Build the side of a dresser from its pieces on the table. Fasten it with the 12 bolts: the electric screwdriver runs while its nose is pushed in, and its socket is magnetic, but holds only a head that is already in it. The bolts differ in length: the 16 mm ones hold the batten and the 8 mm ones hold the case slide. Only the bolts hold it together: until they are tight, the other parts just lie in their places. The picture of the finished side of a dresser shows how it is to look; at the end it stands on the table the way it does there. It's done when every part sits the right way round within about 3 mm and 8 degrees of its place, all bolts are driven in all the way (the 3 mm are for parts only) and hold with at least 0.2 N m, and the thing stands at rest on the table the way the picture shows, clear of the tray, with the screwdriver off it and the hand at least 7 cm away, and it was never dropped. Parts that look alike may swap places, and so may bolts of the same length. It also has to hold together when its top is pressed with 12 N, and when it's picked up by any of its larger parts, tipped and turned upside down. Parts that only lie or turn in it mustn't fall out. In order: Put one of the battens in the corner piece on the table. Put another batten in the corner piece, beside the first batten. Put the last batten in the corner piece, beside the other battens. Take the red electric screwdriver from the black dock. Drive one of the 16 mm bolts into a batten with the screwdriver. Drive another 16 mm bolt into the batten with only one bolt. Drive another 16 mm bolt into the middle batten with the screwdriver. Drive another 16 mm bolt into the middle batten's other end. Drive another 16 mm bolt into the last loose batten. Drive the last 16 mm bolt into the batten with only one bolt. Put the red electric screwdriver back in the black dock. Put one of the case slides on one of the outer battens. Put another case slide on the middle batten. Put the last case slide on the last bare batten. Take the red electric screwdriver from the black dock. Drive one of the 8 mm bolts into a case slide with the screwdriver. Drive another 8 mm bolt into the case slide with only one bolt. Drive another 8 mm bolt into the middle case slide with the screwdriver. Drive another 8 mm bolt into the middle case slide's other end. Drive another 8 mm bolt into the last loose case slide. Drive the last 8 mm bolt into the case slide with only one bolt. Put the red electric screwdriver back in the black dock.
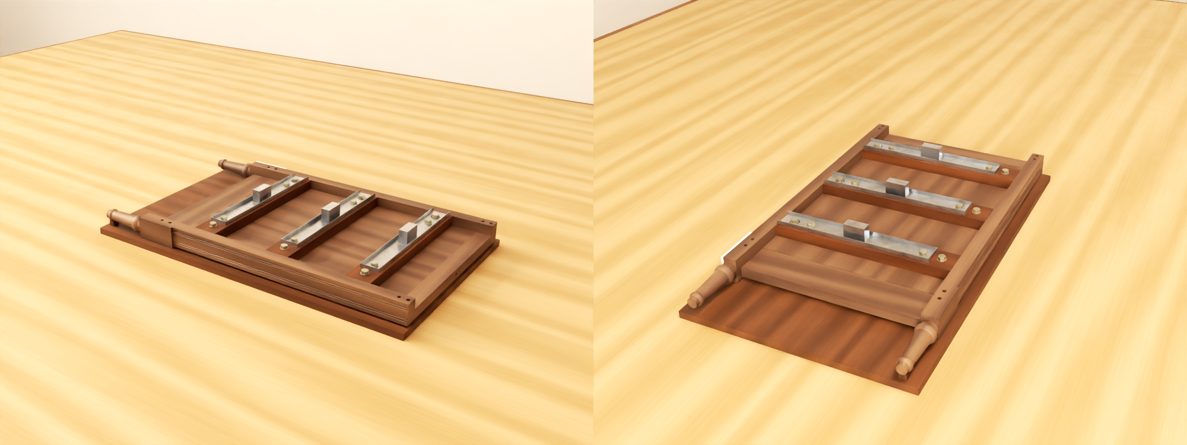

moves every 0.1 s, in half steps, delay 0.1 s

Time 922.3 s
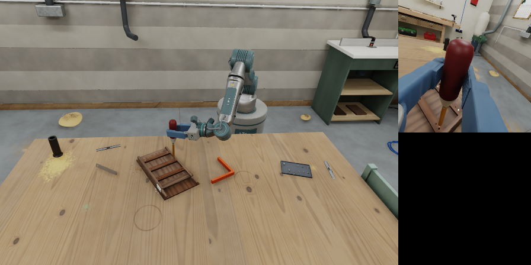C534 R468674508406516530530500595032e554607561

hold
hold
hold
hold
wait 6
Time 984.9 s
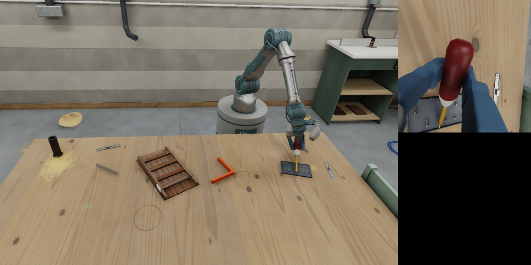C534 R643713526535593510589471464032e599585583

R494502506507488526500
R495500503503494514500
R497496504
R499492507
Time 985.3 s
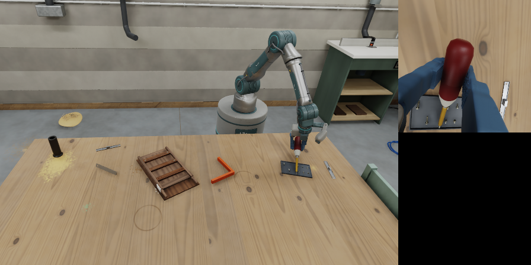C534 R642715526517597516595488470032e603588581

R500490509
R500486511
R500484511
R500482509
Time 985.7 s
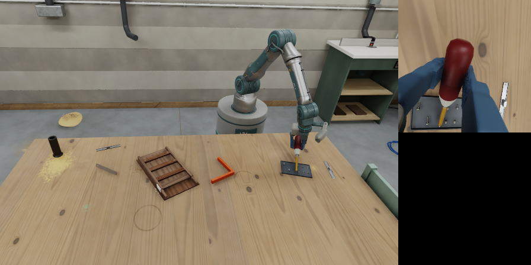C534 R643713528518597516595488470032e603586583

R500484504
hold
hold
hold
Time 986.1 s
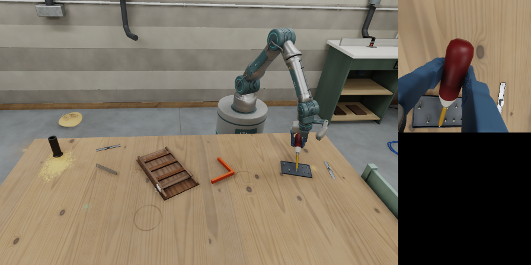C534 R643711529518597516595488470032e603586584

hold
hold
hold
hold
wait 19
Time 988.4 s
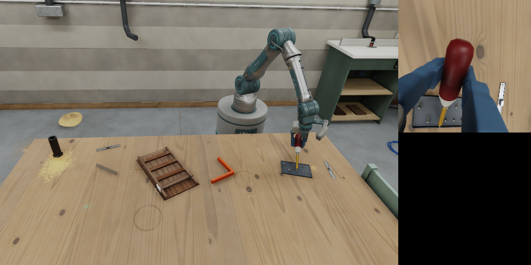C534 R643711529518597516595488470032e603586584

hold
hold
hold
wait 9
R496488502
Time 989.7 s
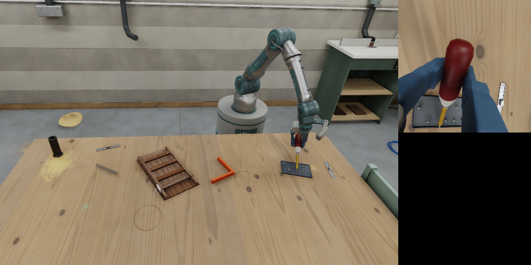C534 R643711529518597516595488470032e603586584

R492474501
R487456495501508497500
R484442485504520494500
R478432473505532491500
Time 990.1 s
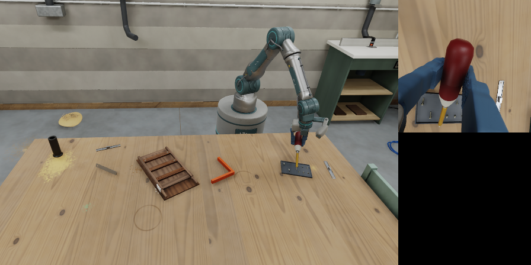C534 R641706528520597516593487466032e600583587

R465428462507544487500
R454430456507550486500
R444436453507550484500
R435440452506546483500
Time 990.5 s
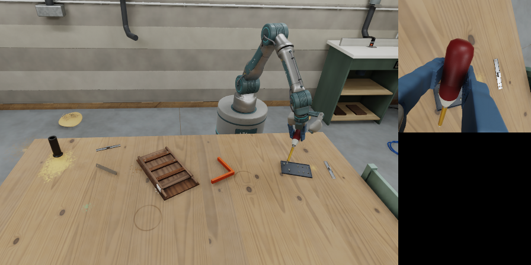C534 R635693521532594514579482441032e593581589

R426444452506544484500
R420448450505542486500
R416450450503540486500
R414452453502540486500
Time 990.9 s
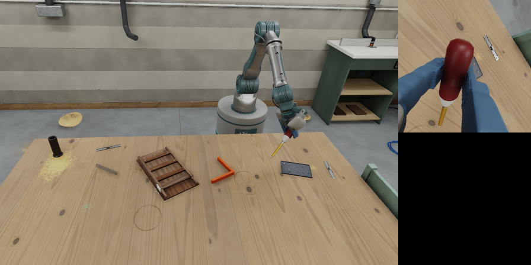C534 R618681509547588504549477416032e582579590

R411456453501538485500
R408460457502536486500
R407466457503534486500
R407466462502532486500
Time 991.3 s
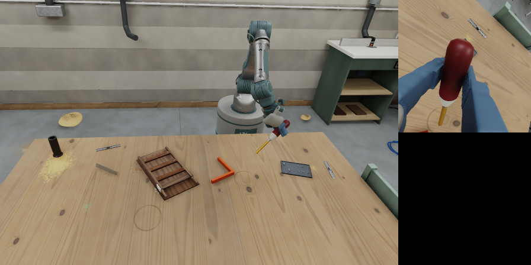C534 R599672499556582491522475406032e573580590

R407468464499532486500
R405470465500532486500
R403474465500532486500
R401476464499530486500
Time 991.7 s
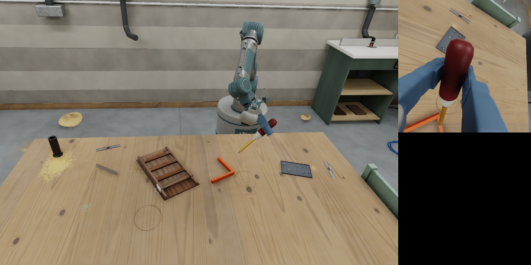C534 R582667491561576479499474403032e566581589

R398476466498530484500
R398474467499530486500
R398476472499528486500
R401478476498528486500
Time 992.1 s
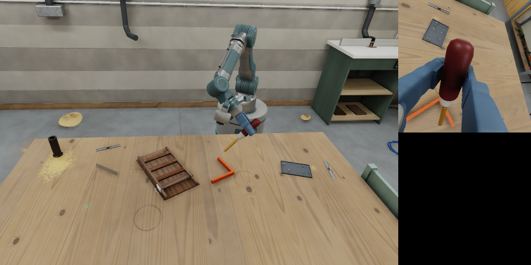C534 R557662483564568464473476407032e554585586

R399482479497528486500
R398484480496528486500
R396486481495528485500
R395486482494526485500
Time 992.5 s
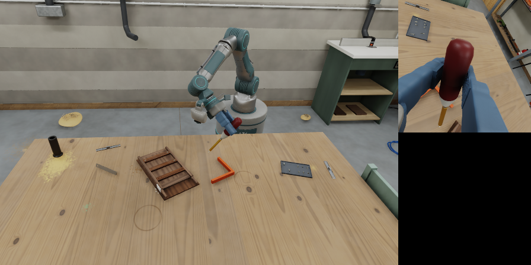C534 R538660478562562452455478413032e547589585

R395486484493526485500
R396488485496526486500
R397492491494528485500
R395494495493528485500
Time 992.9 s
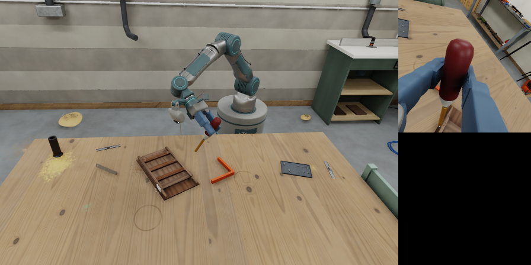C534 R515658474559553438437481424032e536595584

R394492496492526485500
R393494494492526486500
R392498496489528485500
R392502501490528484500
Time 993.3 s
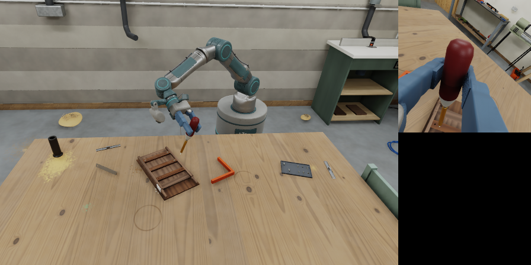C534 R489657473550541424421486441032e523604585

R391504506489528484500
R391508509488528485500
R392514513488528486500
R397520516486528484500
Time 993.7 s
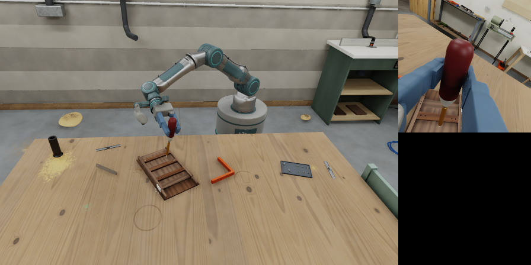C534 R469659473540531414411491456032e515611586

R404528517485528484500
R418532517486524486500
R443536513491518491500
R467536507495512495500
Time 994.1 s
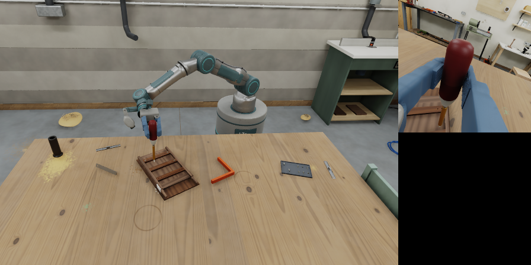C534 R448665476526519405404499474032e506620588

R484530504
R495522503
R502508502
R503500503
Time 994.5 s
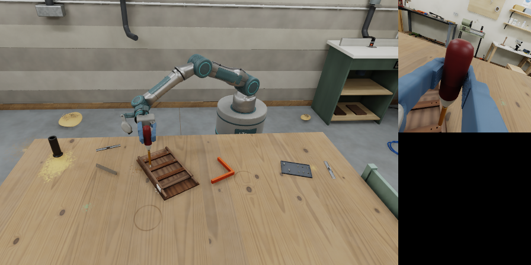C534 R443673477521516404402500479032e503625587

hold
hold
hold
hold
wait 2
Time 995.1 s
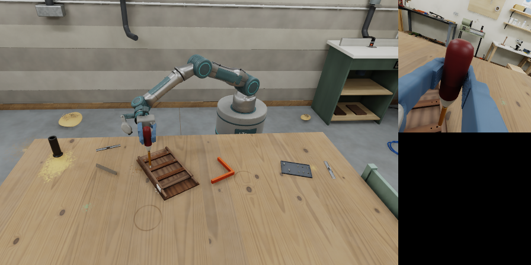C534 R443673477521516404402500479032e503625587

hold
hold
hold
hold
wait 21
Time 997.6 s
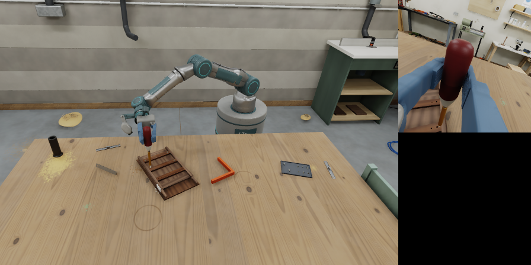C534 R443673477521516404402500479032e503625587

hold
hold
hold
hold
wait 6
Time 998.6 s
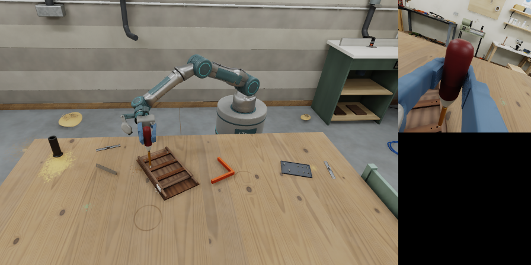C534 R443673477521516404402500479032e503625587

hold
hold
hold
hold
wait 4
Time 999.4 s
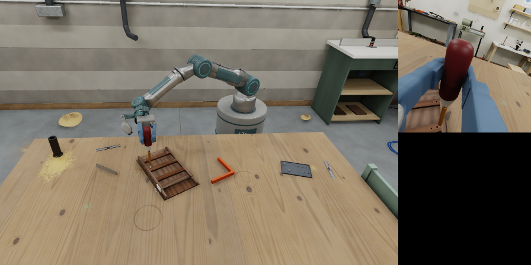C534 R443673477521516404402500479032e503625587

hold
hold
hold
hold
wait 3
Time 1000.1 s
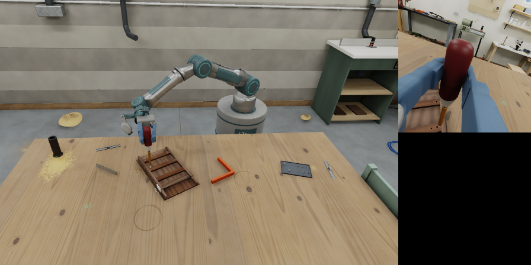C534 R443673477521516404402500479032e503625587

hold
hold
hold
hold
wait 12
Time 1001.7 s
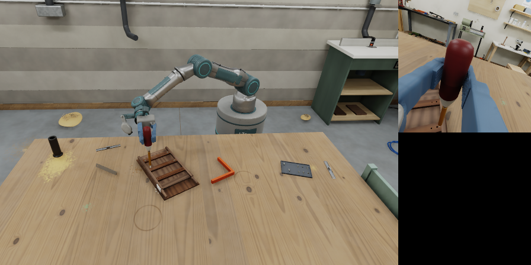C534 R443673477521516404402500479032e503625587

hold
hold
hold
hold
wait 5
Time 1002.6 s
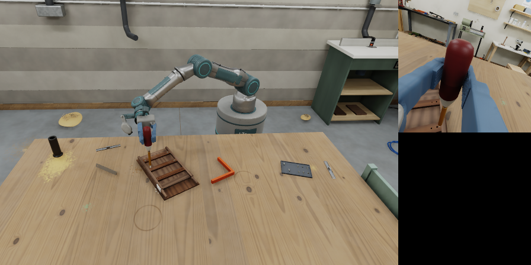C534 R443673477521516404402500479032e503625587

hold
hold
hold
hold
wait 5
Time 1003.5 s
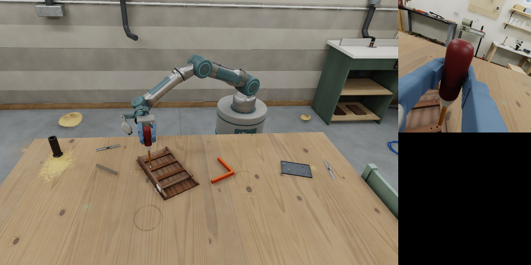C534 R443673477521516404402500479032e503625587

hold
hold
hold
hold
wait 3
